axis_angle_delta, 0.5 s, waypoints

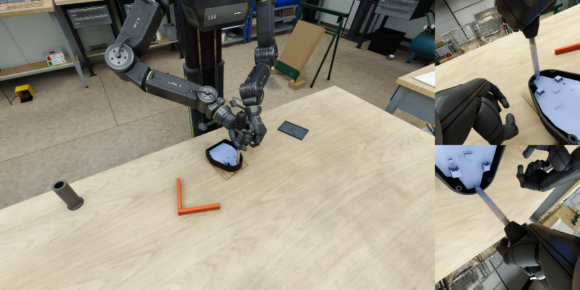R 590 -207 164, 94 -29 -16, 20 90 -39, 0, tips 31 54 86, 17 29 61, 4 28 62, -7 24 60, -19 27 57. L 486 -108 44, 3 -34 -94, -100 -8 0, 5, tips 14 -27 91, 15 -51 92, 6 -37 62, -9 -34 56, -18 -33 50. Base. Camera 947 -495 617, -63 34 -70, 49 87 -1

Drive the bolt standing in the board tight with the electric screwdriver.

right position: 0.2 0.1 -0.2; rotation: 0.27 0.96 -0.01 0.2; thumb: -0.3 0.8 -0.5; index: 0.0 1.0 -1.6; middle: 0.1 0.7 -2.0; ring: -0.1 1.1 -2.2; little: 0.0 0.5 -2.0
left position: 0.0 0.0 0.0; gripper: 0.5; thumb: 0.0 -0.1 0.0; index: 0.0 0.1 0.0; middle: 0.0 0.0 0.0; ring: 0.0 0.0 0.0; little: 0.0 0.0 -0.1
base: 0.0 0.0 0.0
